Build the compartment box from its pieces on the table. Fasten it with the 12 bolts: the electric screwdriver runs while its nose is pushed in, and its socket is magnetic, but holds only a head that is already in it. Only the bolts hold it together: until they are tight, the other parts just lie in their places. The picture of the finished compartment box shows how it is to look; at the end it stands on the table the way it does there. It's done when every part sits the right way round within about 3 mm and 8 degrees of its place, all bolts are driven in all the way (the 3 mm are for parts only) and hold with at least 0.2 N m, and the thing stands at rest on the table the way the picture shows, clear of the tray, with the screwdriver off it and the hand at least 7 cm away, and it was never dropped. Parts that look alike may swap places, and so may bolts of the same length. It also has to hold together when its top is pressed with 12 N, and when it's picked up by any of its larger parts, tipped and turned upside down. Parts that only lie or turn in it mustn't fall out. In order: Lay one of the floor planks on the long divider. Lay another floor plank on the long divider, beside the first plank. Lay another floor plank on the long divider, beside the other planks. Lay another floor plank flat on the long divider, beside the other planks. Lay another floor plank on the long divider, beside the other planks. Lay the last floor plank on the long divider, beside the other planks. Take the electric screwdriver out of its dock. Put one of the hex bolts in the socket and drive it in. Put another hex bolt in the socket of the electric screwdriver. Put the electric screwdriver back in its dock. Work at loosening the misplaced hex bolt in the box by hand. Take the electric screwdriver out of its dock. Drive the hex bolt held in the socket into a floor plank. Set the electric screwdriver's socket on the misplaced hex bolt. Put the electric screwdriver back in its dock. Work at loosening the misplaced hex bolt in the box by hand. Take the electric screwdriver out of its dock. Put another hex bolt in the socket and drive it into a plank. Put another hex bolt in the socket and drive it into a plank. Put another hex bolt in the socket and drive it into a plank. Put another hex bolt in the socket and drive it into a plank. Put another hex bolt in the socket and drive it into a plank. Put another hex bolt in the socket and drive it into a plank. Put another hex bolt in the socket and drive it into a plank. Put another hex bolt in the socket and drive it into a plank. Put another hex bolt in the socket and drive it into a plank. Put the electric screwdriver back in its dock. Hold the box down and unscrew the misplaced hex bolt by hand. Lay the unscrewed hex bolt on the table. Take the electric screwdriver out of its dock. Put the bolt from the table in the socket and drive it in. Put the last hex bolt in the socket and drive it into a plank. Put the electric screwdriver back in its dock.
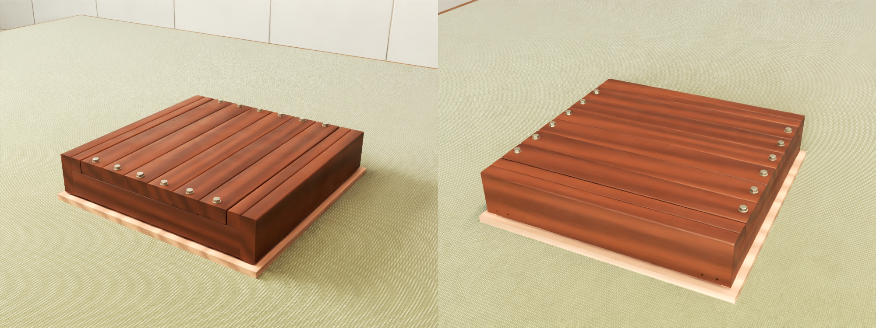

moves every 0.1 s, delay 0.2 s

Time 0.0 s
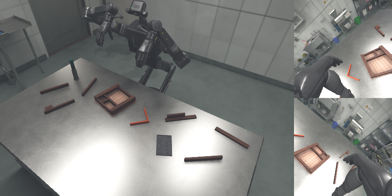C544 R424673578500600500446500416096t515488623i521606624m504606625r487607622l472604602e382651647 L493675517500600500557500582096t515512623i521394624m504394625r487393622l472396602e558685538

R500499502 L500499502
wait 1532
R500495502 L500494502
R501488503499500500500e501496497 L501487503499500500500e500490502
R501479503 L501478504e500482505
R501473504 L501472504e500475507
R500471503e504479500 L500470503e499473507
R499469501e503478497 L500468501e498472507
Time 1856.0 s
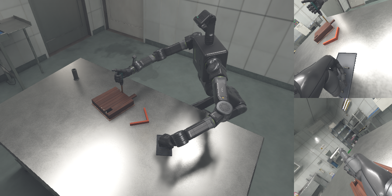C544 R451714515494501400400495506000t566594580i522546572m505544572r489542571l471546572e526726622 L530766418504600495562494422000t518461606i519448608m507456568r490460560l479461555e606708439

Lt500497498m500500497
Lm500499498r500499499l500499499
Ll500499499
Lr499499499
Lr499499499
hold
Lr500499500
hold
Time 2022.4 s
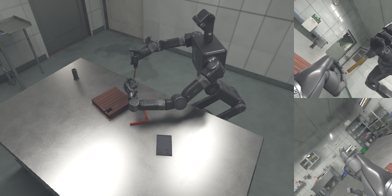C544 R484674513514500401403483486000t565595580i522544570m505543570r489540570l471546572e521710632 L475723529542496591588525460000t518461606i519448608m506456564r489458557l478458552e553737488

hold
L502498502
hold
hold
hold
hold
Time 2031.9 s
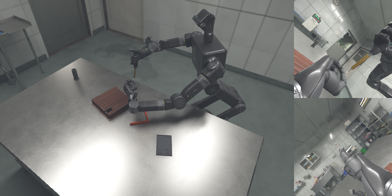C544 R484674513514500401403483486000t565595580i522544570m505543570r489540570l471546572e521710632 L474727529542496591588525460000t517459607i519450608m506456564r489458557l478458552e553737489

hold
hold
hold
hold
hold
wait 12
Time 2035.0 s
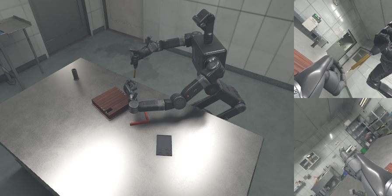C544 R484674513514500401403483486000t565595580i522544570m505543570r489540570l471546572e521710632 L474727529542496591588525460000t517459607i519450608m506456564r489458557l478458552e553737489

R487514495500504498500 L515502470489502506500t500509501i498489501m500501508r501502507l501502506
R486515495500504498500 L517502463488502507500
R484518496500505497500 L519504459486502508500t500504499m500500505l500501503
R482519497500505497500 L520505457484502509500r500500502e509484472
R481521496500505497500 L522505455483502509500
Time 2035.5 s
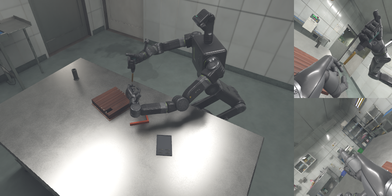C544 R478680510509500400401486491000t565595580i522544570m505543570r489540570l471546572e522714628 L480729517543512589586525455004t517467607i518439608m506457572r490460564l479460558e555734482

R481520495501506498500 L522505455484502509500
R481520495501506497500 L522503455484503509500
R482520496500505497500 L522505455484503509500
R486519497500504498500e505506488 L522506456484502509500
R490517498501504498500e503502492 L522507457484502509500
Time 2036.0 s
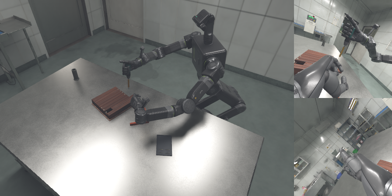C544 R466692507499500400400492501000t565595580i522544570m505543570r489540570l471546572e524721621 L491734491541546579580524444006t517468606i518438608m506457574r491460566l479461559e561726468

R492514498e501499494 L522506458484502509500
R494513499500502499500e500499496 L522506458483503509500
R497511500 L522505458484503509500
R499508501e501499499 L522505457484502509500
R500507501501501499500 L523506456484502509500
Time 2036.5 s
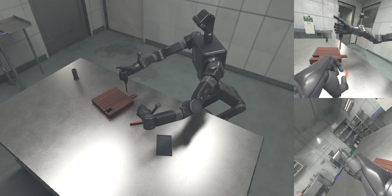C544 R461701505494499400400494506000t565595580i522544570m505543570r489540570l471546572e526723617 L502739467535572560574518435006t517468606i518438608m506457574r491460566l479461559e569719458

R500504501e499497499 L523506456483502509500
R501503501 L523506457484502509500
R500501501e498496500 L523506457484502508500
R501500501 L522507456484502509500
L522507457483502509500
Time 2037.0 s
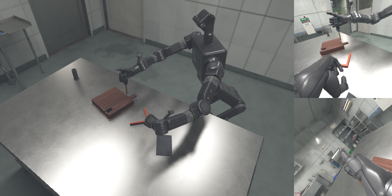C544 R460705505493500400400495507000t565595580i522544570m505543570r489540570l471546572e526724617 L513743443523591535569510429006t517468606i518438608m506457574r491460566l479461559e578714451

L523507456483503509500
L522507458484502508500
L519510463486502508500e517493493
L516514470488502506500
L513519479491501505500
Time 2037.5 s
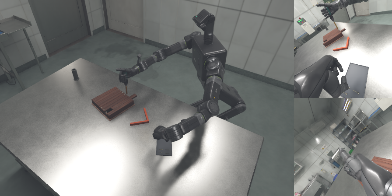C544 R460705505493500400400495507000t565595580i522544570m505543570r489540570l471546572e526724617 L523748421511599510566500425006t517468606i518438608m506457574r491460566l479461559e589710446

L509523487494500503500
L505523494497500502500
L502520499
L501514502
L501509502
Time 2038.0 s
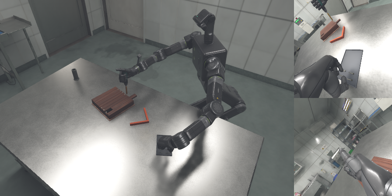C544 R460705505493500400400495507000t565595580i522544570m505543570r489540570l471546572e526723617 L528759409504600496565495424006t517468606i518438608m506457574r491460566l479461559e595711444

hold
hold
hold
hold
hold
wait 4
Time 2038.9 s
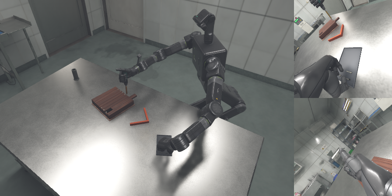C544 R460705505493500400400495507000t565595580i522544570m505543570r489540570l471546572e526723617 L528763409504600496565495424006t517468606i518438608m506457574r491460566l479461559e594713445

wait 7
R501500503
R501501504
R501502503
R501501502
hold
hold
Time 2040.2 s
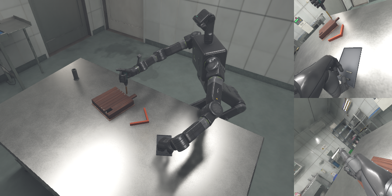C544 R460706506493500400400495507000t565595580i522544570m505543570r489540570l471546572e527724618 L528763409504600496565495424006t517468606i518438608m506457574r491460566l479461559e594713445

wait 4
R501500501
R501501501
R501501501
hold
hold
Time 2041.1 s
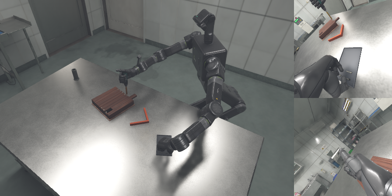C544 R460708506493500400400495507000t565595580i522544570m505543570r489540570l471546572e527725618 L528763409504600496565495424006t517468606i518438608m506457574r491460566l479461559e594713445

hold
hold
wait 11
R501500501
R501502501
R502503501
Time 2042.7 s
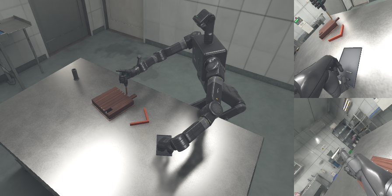C544 R460708506493500400400495507000t565595580i522544570m505543570r489540570l471546572e527725618 L528763409504600496565495424006t517468606i518438608m506457574r491460566l479461559e594713445

R502503501
R501502501e499500499
R501501501
R501500501
R501500500e500497498
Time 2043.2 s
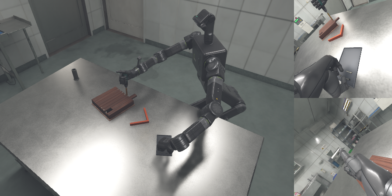C544 R460710506494500400400495506000t565595580i522544570m505543570r489540570l471546572e528727617 L528763409504600496565495424006t517468606i518438608m506457574r491460566l479461559e594713445

hold
R501499501
hold
hold
hold
hold
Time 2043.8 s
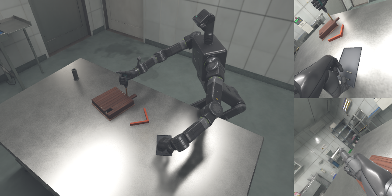C544 R460711505494500400400495506000t565595580i522544570m505543570r489540569l471546572e527726617 L528763409504600496565495424006t517468606i518438608m506457574r491460566l479461559e594713445

hold
R501500501
R501502501
R501504501
R501505500
R500505500
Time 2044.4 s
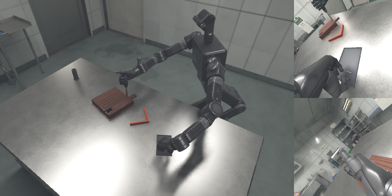C544 R460711505494501400400495506000t565595580i522544570m505543570r489540569l471546572e527726617 L528763410504600496565495424006t517468606i518438608m506457574r491460566l479461559e594713445

R500504501499500500500
hold
hold
hold
Re508512492
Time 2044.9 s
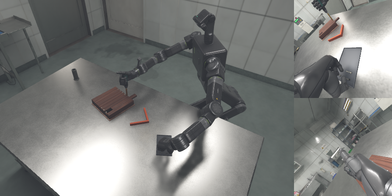C544 R460712505494501400400494506000t566595580i522544570m505543570r489540569l471546572e528727617 L528763410504600496565495424006t517468606i518438608m506457574r491460566l479461559e594713445

R500504502
R500506501
R500505502
hold
R500505502
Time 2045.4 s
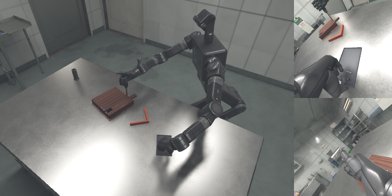C544 R460712505494501400400494506000t566595580i523544570m505543570r489540569l471546572e529729616 L528763410504600496565495424006t517468606i518438608m506457574r491460566l479461559e594713445

hold
R500506502
hold
L502500504499501500500
L506503509
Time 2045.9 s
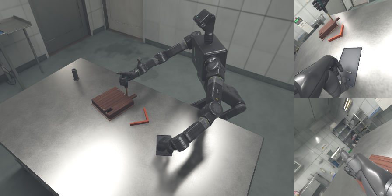C544 R460712505494501400400494506000t566595580i523544570m505543570r489540569l471546572e529729616 L528763410504600496565495424006t517468606i518438608m506457574r491460566l479461559e594713445

R499506502 L507505511500501500500
L505506508500501500500
L501507503
L500507501
R499506502 L500505501
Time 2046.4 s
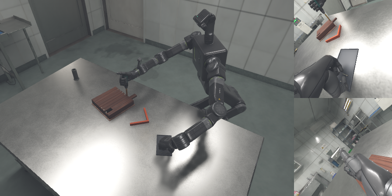C544 R461713505494502400400494506000t566595580i523544570m505543570r489540570l471546572e529729616 L530766413504600495564494423006t517468606i518438608m506457574r491460566l479461559e599714444

L501503501
hold
L501500501
R500506502
Li500500499
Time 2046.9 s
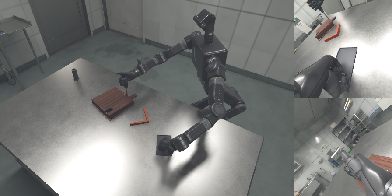C544 R460713505494502400400494506000t566595580i523544570m505543570r489540570l471546572e529729616 L530768413504600495564494423006t517468606i518438608m506457574r491460566l479461559e599716444

hold
R499506502
Li500501500
Lt500499500e496509503
R500506502 Lt500495501i500504501
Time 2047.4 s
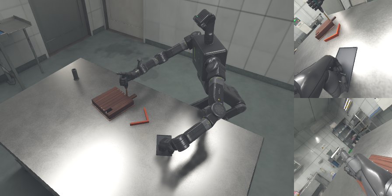C544 R460713505494502400400494506000t566595580i523544570m505543570r489540570l471546572e529729616 L530768413504600495564494423006t517468606i518438607m506456574r491460566l479461559e599716444

Li500504500
Lt500497500i500505500
R499506502 Li501505500
Lt500499499i501505500
Lt500498500i501505500
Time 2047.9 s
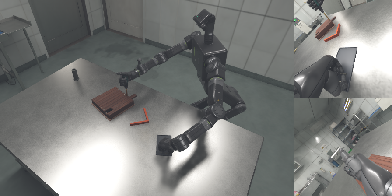C544 R460713505494502400400494506000t566595580i523544570m505543570r489540569l471546572e529729616 L530768413504600495564494423000t518463607i518443608m506456574r491460566l479461559e598718445

R500506502 Lt500498500
Lt500497500
Lt500501500
R499506503 Lt500498498i500503498m500500499
Lt501496497i501505497m500500497r500500497l500500498
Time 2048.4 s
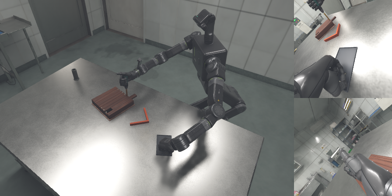C544 R460713505494502400400494506000t566595580i523544570m505543570r489540569l471546572e529729615 L530768413504600495564494423000t517462607i520448608m506456574r491460566l479461559e598718445

R499507502 Lt501494497i501505497l501500497
L500496502t501495498m500500497r500500497
L500494502m500500497r500500497l501499497
L500491501t500496498m500500497
L500491501i500504498m500500497r500500497l500500498
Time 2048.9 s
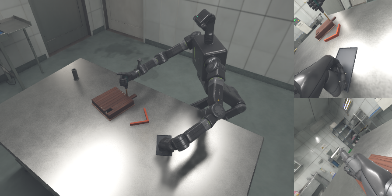C544 R460714505494502400400494506000t566595580i523544570m505543570r489540569l471546572e529729615 L530768413504600495564494423000t518462606i520449608m506456571r491460563l479461557e598718445

R499506503 L500493501m500500497r499500497l500500498
Lm500500497l500500498
Lm500500497r500499498l500499498
R499507502i500501496 Lm500499498
Lr500498499l500499499
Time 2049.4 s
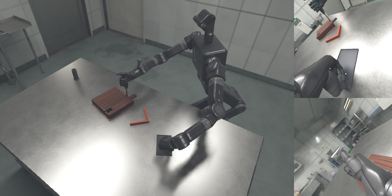C544 R460714505495501400400494505000t566594580i522543571m505542571r489539570l471546572e529729616 L530765413504600495564494423000t517461606i519449608m507456565r490460558l479460553e599717445

hold
Lr499498500l500499500
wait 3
Lt500497498
hold
hold
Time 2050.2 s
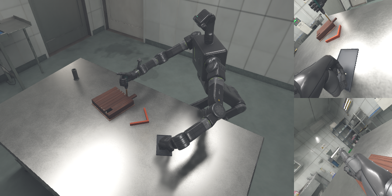C544 R460714505494502400400494506000t566594580i522543571m505542571r489540570l471546572e529729615 L530765413504600495564494423000t517461606i519449608m507455564r490457557l478459552e598717445

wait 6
Lt500497499
hold
Li501504497
hold
hold
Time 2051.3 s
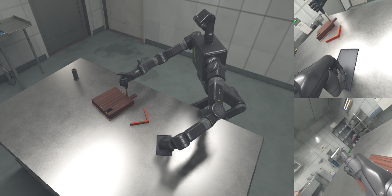C544 R460714505494502400400494506000t566594580i522543571m505542571r489540570l471546572e529729615 L530765413504600495564494423000t517462606i519449608m507455564r490457557l478459552e598717445

hold
hold
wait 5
R500501502 L501493501
R500493502e497495501 L501485501
R500482502 L500477503501500500500
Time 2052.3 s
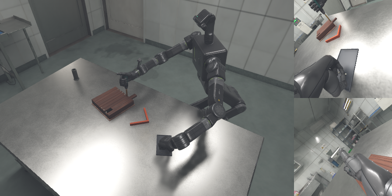C544 R460714505494502400400494506000t566594580i522543571m505542571r489540570l471546572e529729615 L530765413504600495564494423000t517462606i519449608m507455564r490457557l478459552e599717445

R500473503e491480503 L498474507502500499500
R503469502 L495473514504499498500
R505478502500499501500 L492477521507499496500
R506485502500498501500 L488482529510499494500
R505486502 L484484534512498493500
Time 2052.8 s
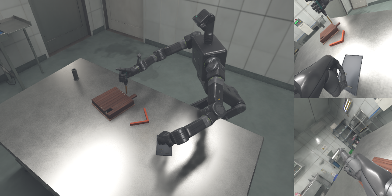C544 R460704505494500400400494506000t566595580i522543571m505542571r489540570l471546572e526723617 L528754416506600499564496423000t517462606i519449608m507455564r490457557l478459552e598714444

R506485502500499502500 L481487538513498492500
R509484502501498502500 L481489541514498492500
R510483503501498502500 L482490541514498492500
R512482503501498502500 L483490541515498492500
R513482504500498502500e495489507 L482490540515498492500
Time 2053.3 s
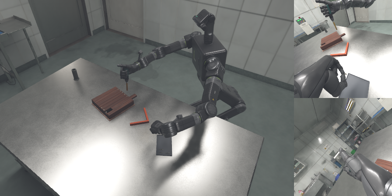C544 R463697506497500400400492503000t566595580i522543571m505542571r489540570l471546572e524719620 L519747435518596522566505425000t517462606i519449608m507455564r490457557l478459552e587715448

R514481504500497503500 L481491541515498492500
R515481504501496503500 L481491542514498492500
R515482505501496503500 L482490541514498492500
R516481505500497504500 L482489541515498492500
R516482504500497504500 L482489541515498492500
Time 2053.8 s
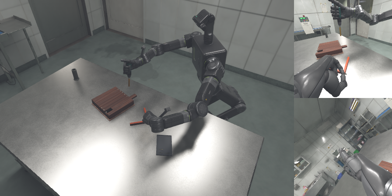C544 R470688507501500400401488499000t566595580i522543571m505542571r489540570l471546572e522714624 L509743456530583546570513430000t517462606i519449608m507455564r490457557l478459552e576719454

R516481504501496503500 L482491540514498492500e483506515
R517481505501496503500 L481491540514498493500
R517481506500497504500 L481492541515498492500
R516481505500497504500e498487507 L482492542515498492500
R515480505500496503500 L482492542514497492500
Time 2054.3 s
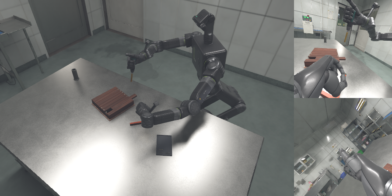C544 R478679509507500400402482493000t566595580i522543571m505542571r489540570l471546572e521709629 L499738477539564567575521437000t517462606i519449608m507455564r490457557l478459552e567723461

R516480505501496503500 L483491543514497492500
R516481505501496503500 L482491543514498492500
R516481504501497504500 L481491542515498492500
R515483505500497504500 L482491542515498492500
R515484504500497503500 L484491542514498492500
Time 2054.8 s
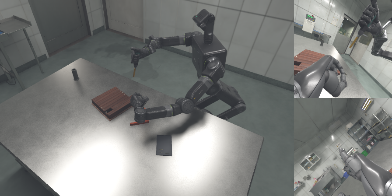C544 R486670511513501401404476487000t566595580i522543571m505542571r489540570l471546572e519703633 L489733499543538582580525446000t517462606i519449608m507455564r490457557l478459552e560729472

R513485505500497503500 L484490541514498492500
R512486504501497503500 L484491541514497492500e492511522
R510487504501498502500 L485492538513497493500
R510488503500498502500e500488504 L487493533511498494500
R509490503500498502500 L490494525509499495500
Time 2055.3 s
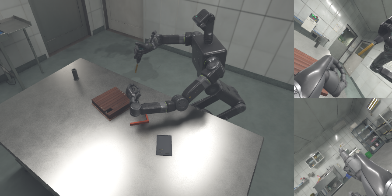C544 R492663513518501402406471482000t566595580i522543571m505542571r489540570l471546572e519698636 L479728520544510590586525455000t517462606i519449608m507455564r490457557l478459552e554735484

R507492503 L494496518506499497500
R505494503501499501500 L498498510503499498500
R505493503
R504494503 L501498501
R503497502500500501500
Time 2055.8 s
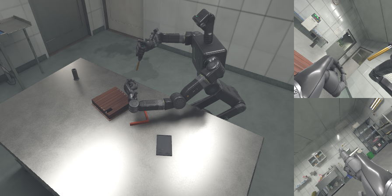C544 R495659514520502402407470480000t566595580i522543571m505542571r489540570l471546572e519694637 L475726530542496591588525460000t517462606i519449608m507455564r490457557l478459552e552738491

hold
hold
hold
hold
hold
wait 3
